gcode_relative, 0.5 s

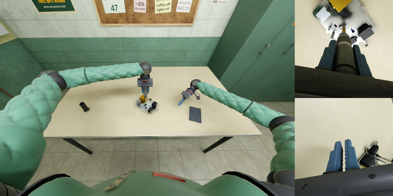R 676 -289 62, -40 56 -72, -55 48 68, 6. L 711 6 182, 0 0 -100, 0 -100 0, 30. Base. Head -1 47. Camera 144 -4 733, 67 -1 -74, -1 -100 0

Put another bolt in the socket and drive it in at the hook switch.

T1 G91 G1 X-39.5 Y-46.4 Z-5.1 A-7.1 B-23.7 C31.5 S8.2
T2 G91 G1 X0.0 Y0.2 Z-0.3 A0.0 B0.0 C0.0 S0.2
